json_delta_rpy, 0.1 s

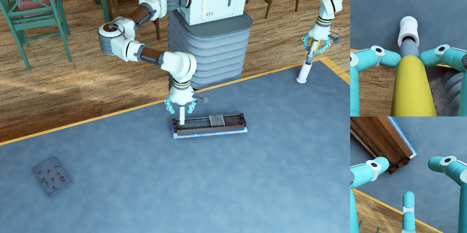R 480 -326 140, 0 0 -100, 18 -98 0, 60, tips 0 -38 147, 33 19 147, -33 19 147. L 357 373 164, 0 1 -100, 64 -77 -1, 25, tips 0 23 132, 17 -10 132, -16 -9 132. Base. Camera 1215 -636 986, -63 24 -73, 36 93 0

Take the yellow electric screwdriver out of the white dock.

{"left": {"position": {"x": -0.2, "y": -0.9, "z": 16.4}, "grip": 0.07}}
